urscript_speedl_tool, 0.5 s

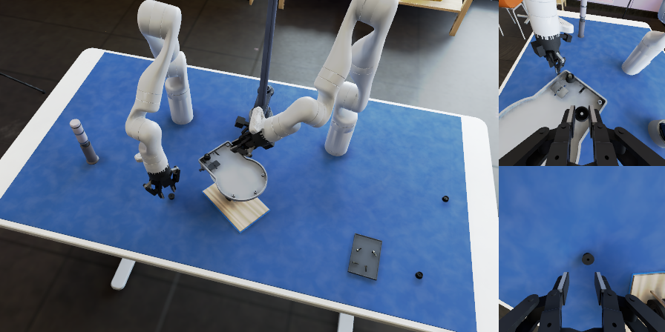R -274 1235 786, 8 100 -5, 80 -4 60, 38. L -21 1051 846, -67 72 19, 18 -9 98, 19. Camera 1309, 1 81 59, 100 -2 0

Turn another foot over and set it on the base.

speedl(in_tool([0.013, 0.017, 0.015, 0.05, 0.09, 0.03]), a=5) # right
rq_move(140) # right
speedl(in_tool([-0.006, 0.061, 0.026, -0.14, -0.19, 0.40]), a=5) # left
rq_move(255) # left
